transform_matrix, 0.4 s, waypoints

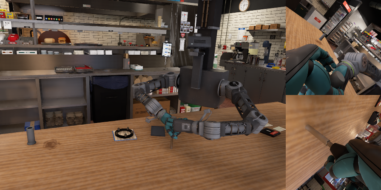R 610 147 137, 63 73 -27, -76 51 -40, 0, tips 37 65 102, 20 36 71, 5 37 69, -9 33 65. L 577 106 206, -60 -77 -21, -79 62 0, 52, tips 15 -14 124, 23 -81 125, 6 -80 125, -10 -40 66. Base. Camera 1494 607 623, -76 -59 -27, -62 78 3
right matrix: 0.149 -0.761 0.631 0.610 -0.460 0.512 0.726 0.147 -0.876 -0.398 -0.274 0.137; gripper: 0.000; thumb: 0.037 0.065 0.102; index: 0.020 0.036 0.071; middle: 0.005 0.037 0.069; ring: -0.009 0.033 0.065
left matrix: -0.129 -0.787 -0.603 0.577 -0.165 0.617 -0.770 0.106 0.978 0.000 -0.209 0.206; gripper: 0.052; thumb: 0.015 -0.014 0.124; index: 0.023 -0.081 0.125; middle: 0.006 -0.080 0.125; ring: -0.010 -0.040 0.066
base: 0.000 0.000 0.000

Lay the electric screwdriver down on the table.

right matrix: 0.139 -0.760 0.635 0.610 -0.465 0.516 0.719 0.146 -0.874 -0.395 -0.281 0.139; thumb: 0.034 0.070 0.100; index: 0.021 0.045 0.054; middle: 0.007 0.044 0.051; ring: -0.009 0.042 0.046
left matrix: -0.129 -0.788 -0.602 0.574 -0.165 0.616 -0.770 0.104 0.978 0.000 -0.210 0.206; thumb: 0.015 -0.013 0.124; index: 0.024 -0.081 0.125; ring: -0.010 -0.040 0.067
base: 0.000 -0.001 0.000
